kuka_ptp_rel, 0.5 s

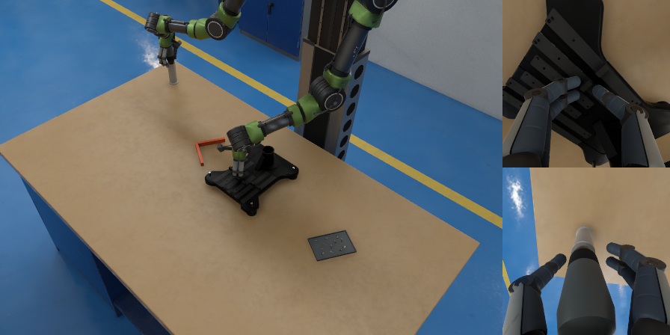R joints 72 23 60 -40 -87 -84, 172 -735 130, 0 0 -100, 97 26 0, 59, tips 0 -39 146, 12 38 147, -12 37 147. L joints -27 10 67 35 -91 61, 418 -22 54, 6 -2 -100, -77 -63 -3, 18, tips 0 18 146, 12 -17 147, -12 -17 147. Torso joints 778. Base. Camera 1298 857 1330, -52 -48 -71, -69 72 2

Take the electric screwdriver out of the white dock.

R: PTP_REL {A1 0.00, A2 0.30, A3 -1.64, A4 -0.05, A5 1.02, A6 0.86}
R: GRIP(55.5)
R: SET_thumb({thumb_x 0.0, thumb_y 0.9, thumb_z 0.0})
R: SET_index({index_x 0.0, index_y -1.0, index_z -0.1})
R: SET_middle({middle_x 0.0, middle_y 0.9, middle_z 0.1})
L: GRIP(19.3)
